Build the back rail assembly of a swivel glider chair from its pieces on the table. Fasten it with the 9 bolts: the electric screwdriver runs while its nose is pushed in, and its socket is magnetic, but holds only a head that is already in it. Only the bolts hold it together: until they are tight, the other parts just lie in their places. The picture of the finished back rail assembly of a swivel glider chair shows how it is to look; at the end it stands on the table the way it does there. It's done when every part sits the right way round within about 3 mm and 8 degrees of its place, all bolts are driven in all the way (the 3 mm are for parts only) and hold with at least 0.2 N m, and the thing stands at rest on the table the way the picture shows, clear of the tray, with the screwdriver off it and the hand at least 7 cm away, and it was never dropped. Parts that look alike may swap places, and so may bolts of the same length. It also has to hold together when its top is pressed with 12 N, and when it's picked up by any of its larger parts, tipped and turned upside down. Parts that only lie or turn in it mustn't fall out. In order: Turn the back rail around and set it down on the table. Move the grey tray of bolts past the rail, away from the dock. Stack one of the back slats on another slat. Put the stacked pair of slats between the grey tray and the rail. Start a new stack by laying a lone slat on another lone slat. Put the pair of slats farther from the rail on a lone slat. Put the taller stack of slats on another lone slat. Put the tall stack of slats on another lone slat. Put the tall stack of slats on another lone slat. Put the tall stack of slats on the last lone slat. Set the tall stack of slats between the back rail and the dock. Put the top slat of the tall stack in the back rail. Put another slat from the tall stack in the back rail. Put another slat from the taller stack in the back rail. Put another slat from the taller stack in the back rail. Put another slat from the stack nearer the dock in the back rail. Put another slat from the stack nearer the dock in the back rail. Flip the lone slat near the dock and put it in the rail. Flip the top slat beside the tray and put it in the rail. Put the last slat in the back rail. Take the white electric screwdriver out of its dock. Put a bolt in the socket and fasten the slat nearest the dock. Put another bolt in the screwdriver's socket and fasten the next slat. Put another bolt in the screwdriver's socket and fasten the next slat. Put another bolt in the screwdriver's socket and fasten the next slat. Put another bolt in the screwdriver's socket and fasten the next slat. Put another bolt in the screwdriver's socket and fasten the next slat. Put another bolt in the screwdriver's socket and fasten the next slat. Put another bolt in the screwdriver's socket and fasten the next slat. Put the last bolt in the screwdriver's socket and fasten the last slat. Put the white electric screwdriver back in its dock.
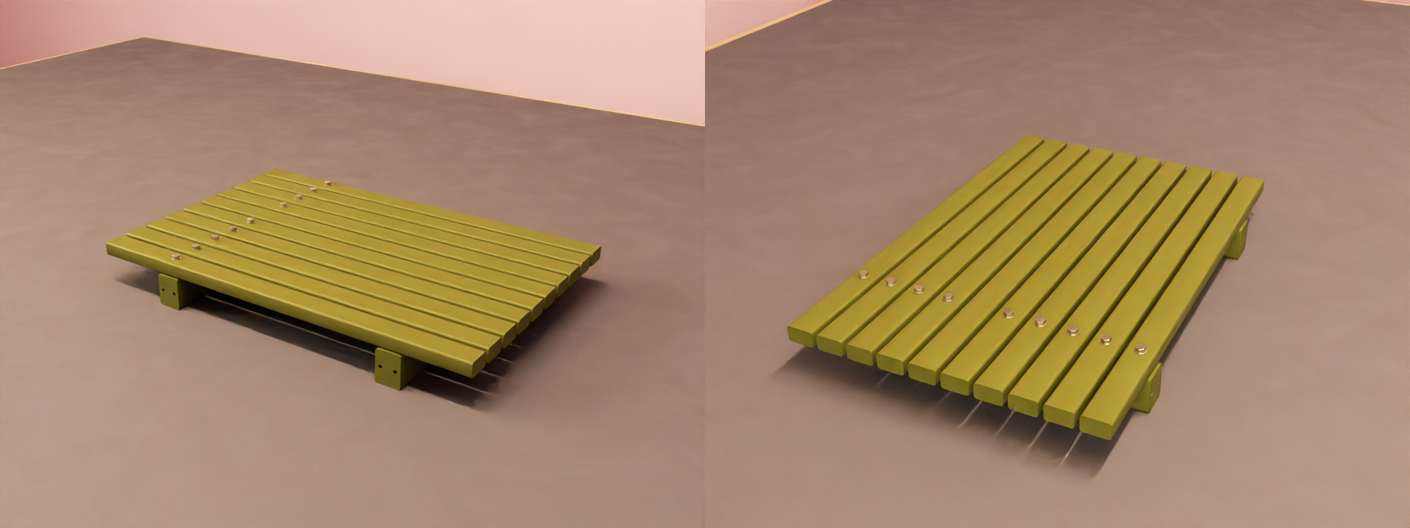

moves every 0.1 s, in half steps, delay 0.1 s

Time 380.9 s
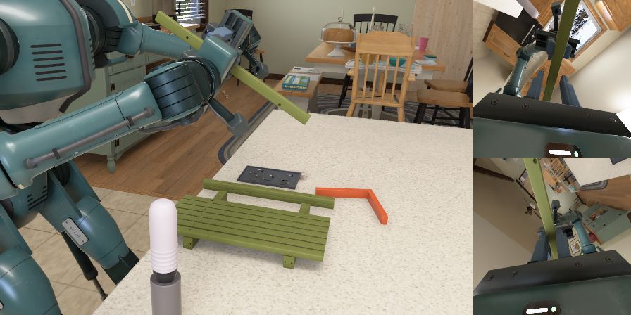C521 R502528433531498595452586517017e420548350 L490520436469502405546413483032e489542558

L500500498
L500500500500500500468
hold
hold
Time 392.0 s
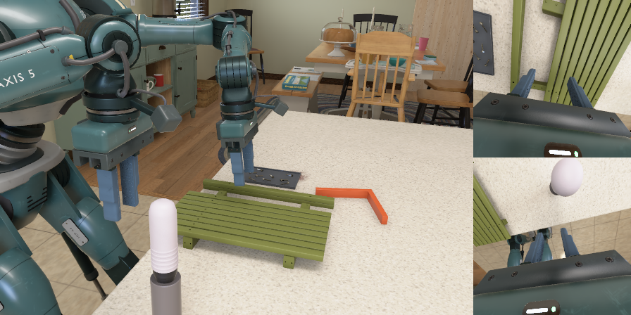C521 R467567377500600502469502405034e405531340 L510588456515599497472501404066e499522532

L510488498
hold
hold
hold
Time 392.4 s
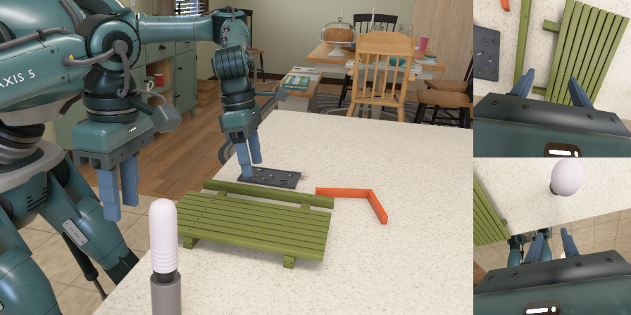C521 R467567377500600502469502405034e405531340 L513584455523597494472501404066e499520533

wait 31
L499498504500500500487
L499494515501500504500
L498488529504500507478
L491482549505500515500
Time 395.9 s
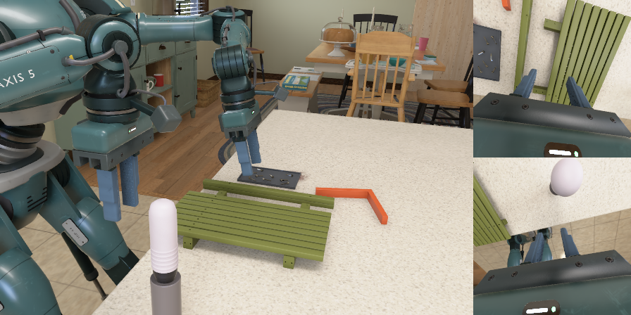C521 R467567377500600502469502405034e405531340 L513583457522598495472501404055e499519535

L487478566506500521490
L488476574507500523500
L491478567506502521500
L493484548505502515500
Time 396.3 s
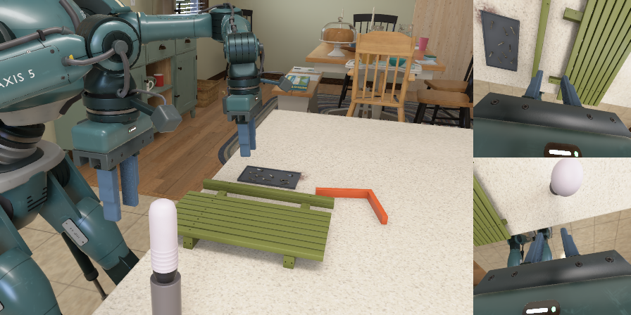C521 R467567377500600502469502405034e405531340 L510579470508600499471501404036e497518545

L494490530504500509500
hold
hold
L500500500
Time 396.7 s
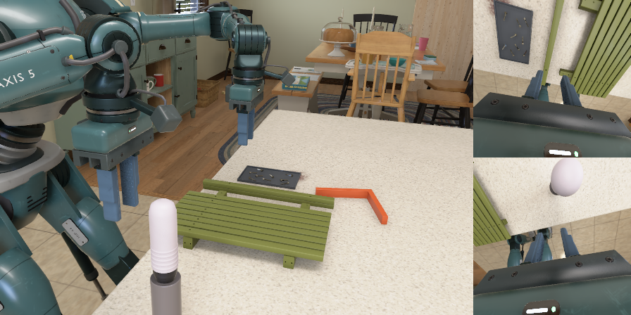C521 R467567377500600502469502405034e405531340 L509576477500600501471501404036e495518551

hold
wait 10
L506510501500500500497
L514526499500500500507
L526548499e504514491
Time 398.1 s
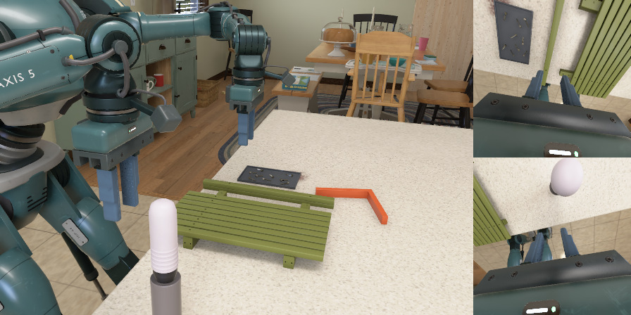C521 R467567377500600502469502405034e405531340 L510577477500600501471501404033e495518550

L540572498
L543586500500500500497
R500502500 L539592500
L529576500
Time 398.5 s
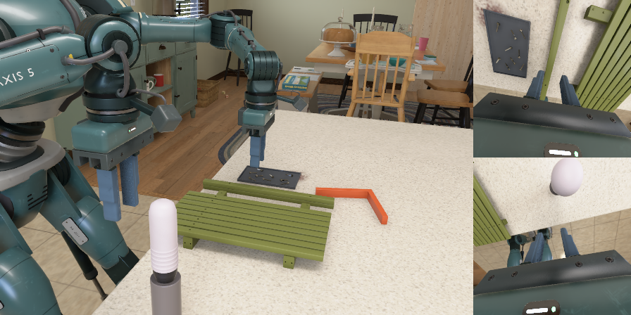C521 R467567377500600502469502405034e404530340 L517592477499600502471502404030e496524547

L515558501
L504538501
L500522498
L502510498
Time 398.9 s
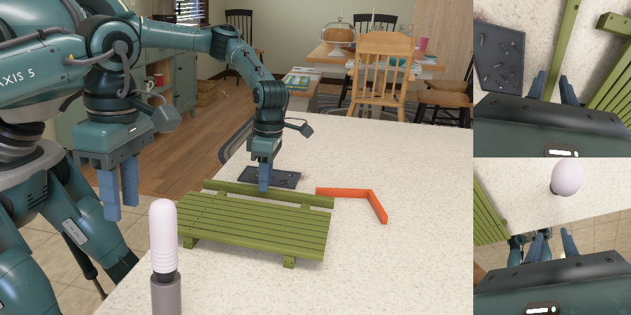C521 R467567377500600502469502405034e404530340 L521604477499600502471502404030e496531545

L502504500
L500502500
hold
L500500500500500500470
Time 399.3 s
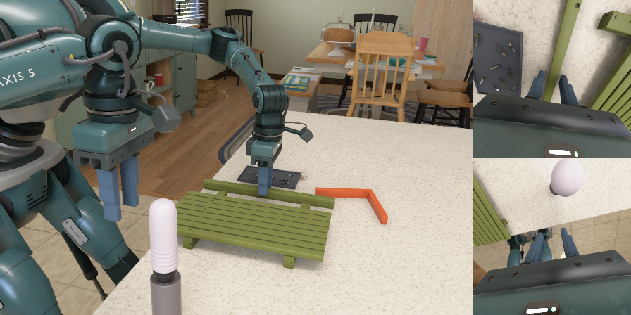C521 R467567377500600502469502405034e404530340 L521606477500600502471501404030e496532544

hold
hold
hold
hold
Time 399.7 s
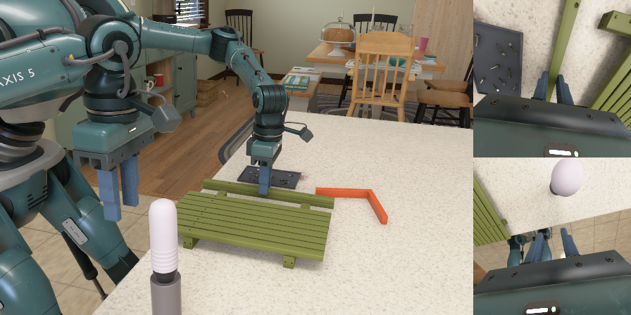C521 R467567377500600502469502405034e404530340 L521606477500600502471501404017e496532544

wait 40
R500498502502502500500 L500498500
R506494509510504498500 L500490498
R511488516519506494500 L500478498
R518478531533510491500 L500452500
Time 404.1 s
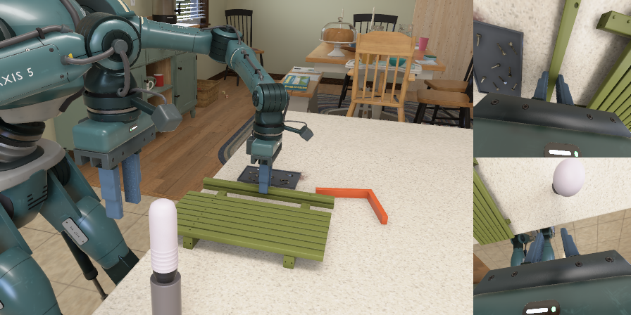C521 R468566379502600507467507406034e404530340 L521605477500600502471501404016e496532544

R525468542545516489500 L500428498498500500500
R527464546551518488500 L496420491489496504500
R529462545551516488500 L490422482477492509500
R531460545551516490500 L484434471466488513500e489488535
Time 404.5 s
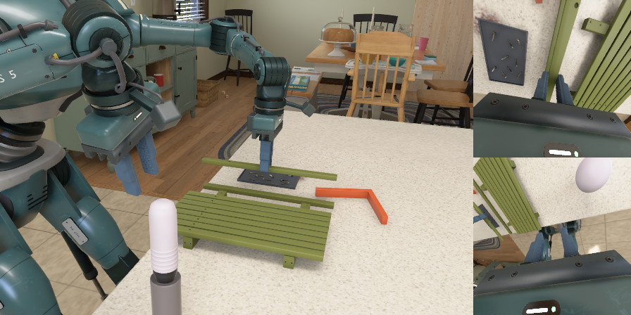C521 R474559388512591539459540418034e401531340 L520590475498600495473495404016e496526547

R529458545552514494500 L480446463456486517500
R529458543554512493500 L478448460453484520500
R529460543554512493500 L478446460453484521500
R527458542554512495500 L480446459454486523500
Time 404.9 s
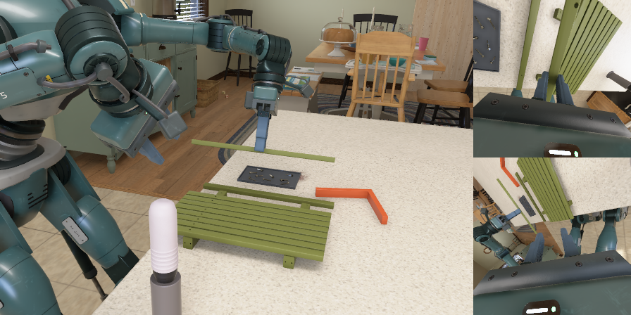C521 R480550397522568570454571446034e399534340 L516577467488592463487461409016e493526556

R527456544555510497500 L480446459454488525500
R527456542555508499500 L480446461454488527500
R526456540555506499503 L482442463452488528500
R528456537553506500500 L480442463454490527500e487524519
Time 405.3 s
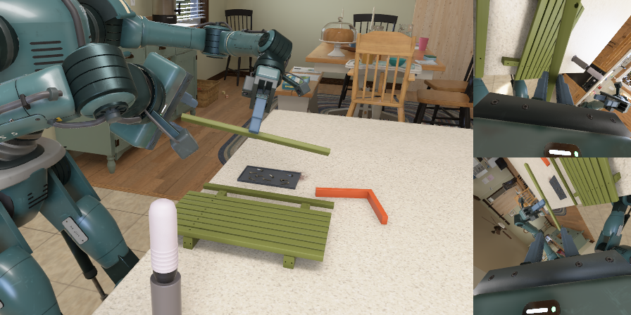C521 R486541407528534590453586482034e400540341 L512564458477570432506431428016e490532561

R527456535553504500495e517542515 L478440463455490529500
R519464525541502500500e516540517 L481440465455492529500
R513476516528502498500 L481440465455494529500
R505492507514500499500 L481442467455496531500
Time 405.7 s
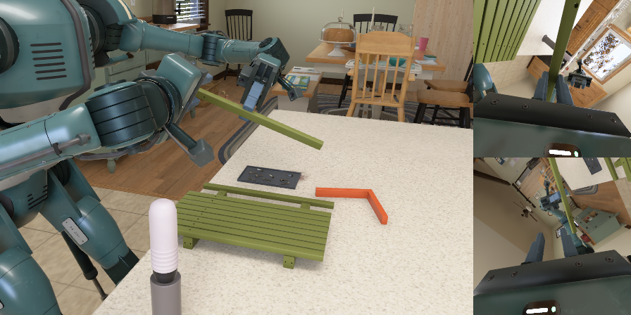C521 R491533413531504595452587512032e403549345 L508552451471541413525416452016e487537564

R502498502 L484444471459496531500e489560484
L487456478468498523500
L491470485476500515500e490548482
R498500500 L496484493487500509500
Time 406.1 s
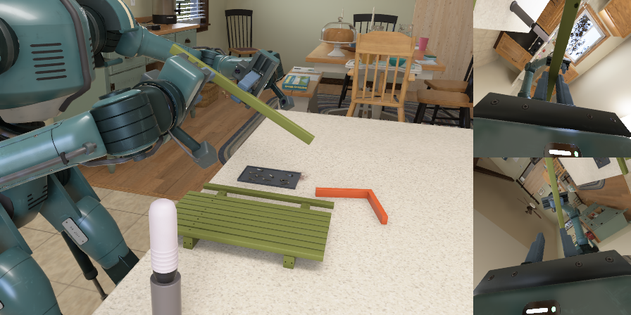C521 R492532414531498595453586517032e404551346 L505539445468505405545413481016e485549561

hold
hold
hold
hold
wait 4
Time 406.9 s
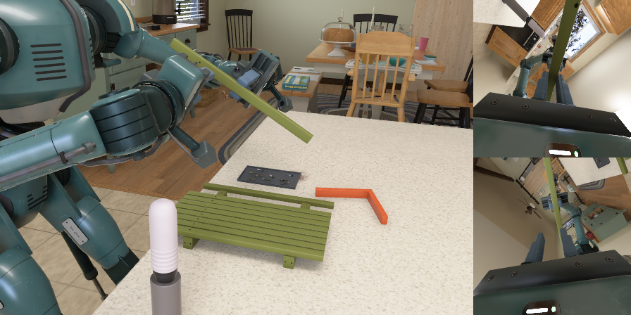C521 R491532414531498595452586517032e404551346 L504538444468501405547413484016e484553560

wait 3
R501500504
R502500520
R503500544
R506502572
R508504592
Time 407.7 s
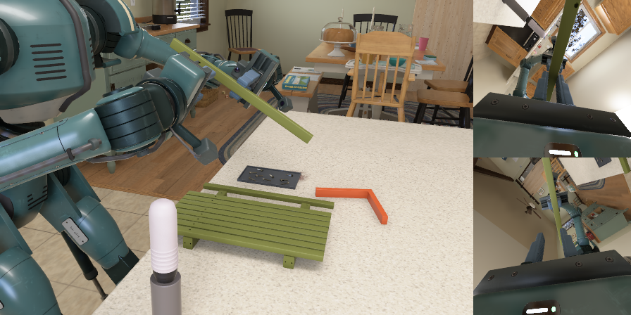C521 R492532417531498595452586517032e406552347 L504538444468501405547413484016e484553560

R510508600
R510510590
R510506569
R508502549
